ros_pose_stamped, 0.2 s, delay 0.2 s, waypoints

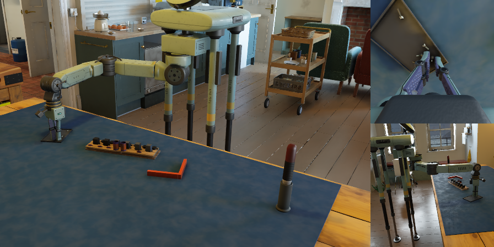R 740 -312 20, 0 0 -100, 15 99 0, 11. Base. Camera 1718 994 707, -79 -49 -37, -54 84 2
pose: {position: {x: 0.7402, y: -0.3120, z: 0.0203}, orientation: {x: 0.076, y: 0.997, z: 0.000, w: 0.001}}
gripper: {position: 0.0114}
base: {forward: 0.0000, left: 0.0000, turn_left: 0.000}

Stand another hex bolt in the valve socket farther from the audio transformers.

pose: {position: {x: 0.7412, y: -0.3117, z: 0.0192}, orientation: {x: 0.081, y: 0.997, z: 0.001, w: 0.000}}
gripper: {position: 0.0064}
base: {forward: 0.0001, left: 0.0004, turn_left: 0.000}
